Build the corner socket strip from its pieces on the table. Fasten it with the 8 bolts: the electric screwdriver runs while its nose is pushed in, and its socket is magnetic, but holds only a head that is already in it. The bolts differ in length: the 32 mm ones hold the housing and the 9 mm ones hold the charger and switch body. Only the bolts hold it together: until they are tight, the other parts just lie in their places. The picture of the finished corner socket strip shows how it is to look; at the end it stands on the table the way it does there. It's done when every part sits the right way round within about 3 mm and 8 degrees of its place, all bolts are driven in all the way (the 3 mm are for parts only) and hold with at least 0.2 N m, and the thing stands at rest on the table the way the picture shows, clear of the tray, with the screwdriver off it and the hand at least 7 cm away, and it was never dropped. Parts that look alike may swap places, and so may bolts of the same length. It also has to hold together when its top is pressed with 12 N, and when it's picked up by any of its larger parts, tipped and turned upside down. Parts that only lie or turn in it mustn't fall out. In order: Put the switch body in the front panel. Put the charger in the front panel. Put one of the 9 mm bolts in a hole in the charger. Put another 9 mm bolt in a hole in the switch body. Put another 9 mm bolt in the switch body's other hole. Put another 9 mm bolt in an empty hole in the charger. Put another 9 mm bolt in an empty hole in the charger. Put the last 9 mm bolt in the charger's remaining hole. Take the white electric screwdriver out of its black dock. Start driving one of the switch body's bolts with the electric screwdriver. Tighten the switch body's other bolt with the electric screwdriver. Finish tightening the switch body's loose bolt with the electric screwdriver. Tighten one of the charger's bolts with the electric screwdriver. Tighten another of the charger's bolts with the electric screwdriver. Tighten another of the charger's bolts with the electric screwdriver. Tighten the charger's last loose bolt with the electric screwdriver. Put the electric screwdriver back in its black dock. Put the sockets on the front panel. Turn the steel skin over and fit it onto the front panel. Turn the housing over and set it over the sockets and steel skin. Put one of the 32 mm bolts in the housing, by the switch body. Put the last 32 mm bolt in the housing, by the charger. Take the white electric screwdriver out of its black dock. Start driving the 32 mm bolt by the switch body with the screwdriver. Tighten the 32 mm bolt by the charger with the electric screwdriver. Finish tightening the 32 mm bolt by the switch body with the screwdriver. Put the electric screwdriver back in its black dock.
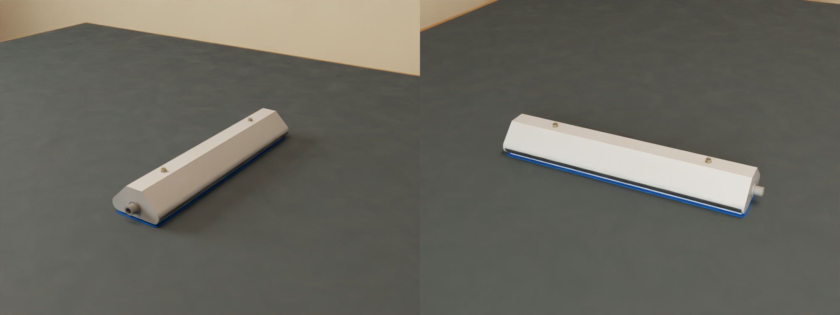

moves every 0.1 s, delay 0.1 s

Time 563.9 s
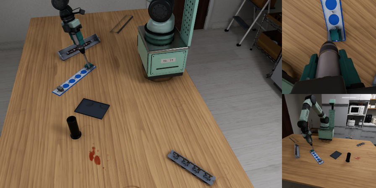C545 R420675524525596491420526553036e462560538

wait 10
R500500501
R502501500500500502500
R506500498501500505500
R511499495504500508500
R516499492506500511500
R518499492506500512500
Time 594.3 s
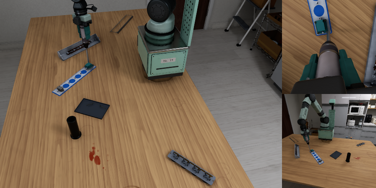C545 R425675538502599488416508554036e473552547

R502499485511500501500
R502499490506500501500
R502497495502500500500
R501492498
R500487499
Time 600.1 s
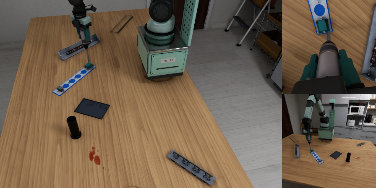C545 R426673532502600502416501555036e473549532

R500499500
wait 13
R500500500
R500502500
R500503500
R500504500
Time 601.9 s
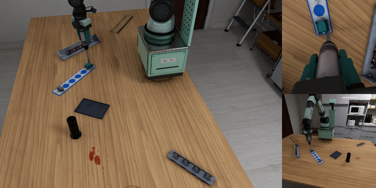C545 R426674532502600502416501555036e472549531

R500505501
R500505500
hold
R501504500
hold
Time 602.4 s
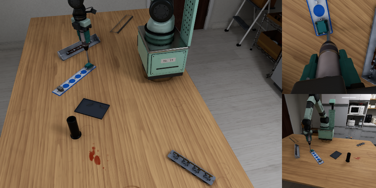C545 R426675532502600502416501555036e471550531

hold
hold
hold
hold
hold
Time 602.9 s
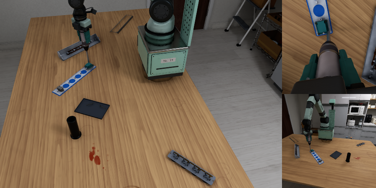C545 R426675533502600502416501555036e471550531

hold
hold
hold
hold
R500502500
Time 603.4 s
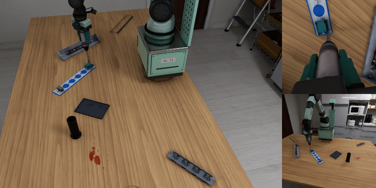C545 R426676533502600502416501555036e471550531

hold
hold
hold
hold
hold
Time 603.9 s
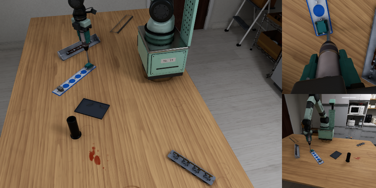C545 R426676533502600502416501555036e471550531

hold
hold
hold
hold
hold
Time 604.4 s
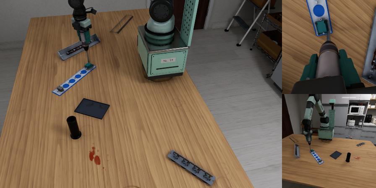C545 R426676533502600502416501555036e471550531

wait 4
R500503500
hold
R500503500
hold
R501503500
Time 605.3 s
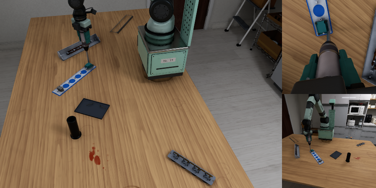C545 R426676533502600502416501555036e471550531

hold
hold
R500503500
hold
R500503500
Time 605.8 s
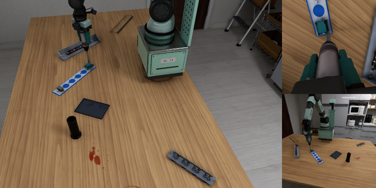C545 R426676533502600502416501555036e471550531

R500503500
hold
hold
hold
hold
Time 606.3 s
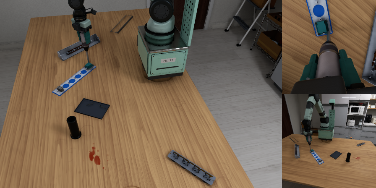C545 R426676533502600502416501555036e471550531

hold
hold
hold
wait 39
R499501501499500500500
R499498503498500499500
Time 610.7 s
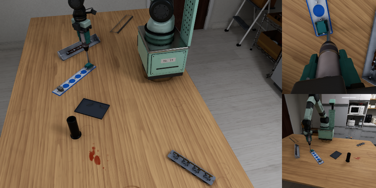C545 R426676533502600502416501555036e471550531

R497499508494500498500
R495501513490500496500
R493502517487500495500
R493504519486500494500
R493504519486500494500
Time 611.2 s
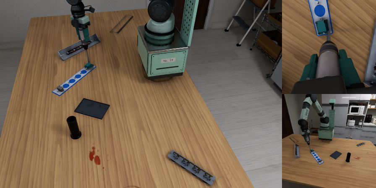C545 R423676538508599487416513553036e469554543

R494505518487500495500
R494505516488500495500
R495504513490500495500
R497501507494500497500
R500498502
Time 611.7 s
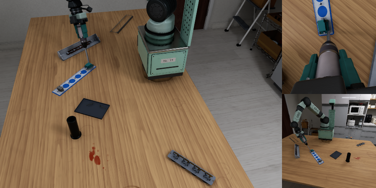C545 R420679547517592464419534548036e466565561

R501494500
R500491500
R500487500
R500483499
R504484494504500501500
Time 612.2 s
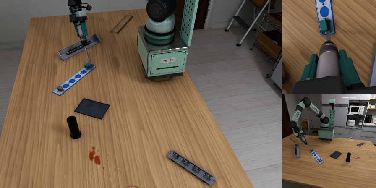C545 R420675547518591462419535547036e467564561

R509486487508500503500
R512490480511500505500
R512491476513500506500
R514493475514500506500
R518493476514500506500
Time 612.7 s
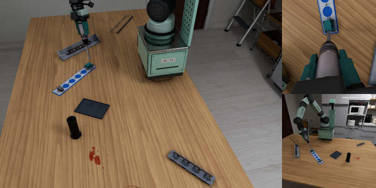C545 R424669539512597477417522552036e473553549

R517495479513500506500
R514497482511500505500
R510499487508500503500
R506499492505500502500
R503499495503500501500
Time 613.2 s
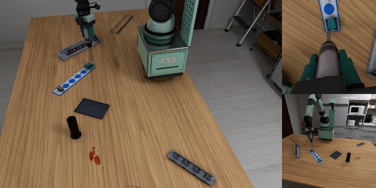C545 R432668529502600499416502554036e480544532

hold
R500499500
hold
hold
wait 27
R500501500
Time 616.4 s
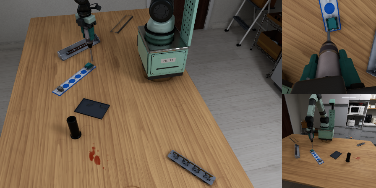C545 R433668528501600501416500554036e481543530

R501507501500501500500
R501515502e489507505
R501517501500500501500
R500509500500500501500
R500502500e498502503
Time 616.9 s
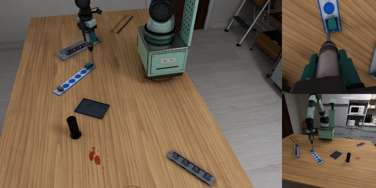C545 R433674528500600501416499555036e477546531

hold
hold
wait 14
R500501500
R500503500
R500504500
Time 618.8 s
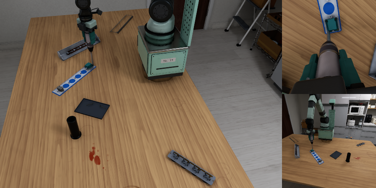C545 R433674528500600502417499555036e476547532

R500504500
R501506500
R501506501
hold
hold
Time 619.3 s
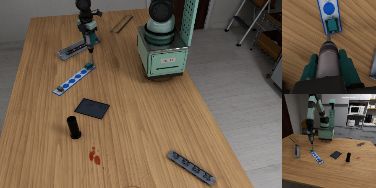C545 R433676528500600501416499555036e475547532

R500503500
hold
hold
hold
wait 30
R500502501
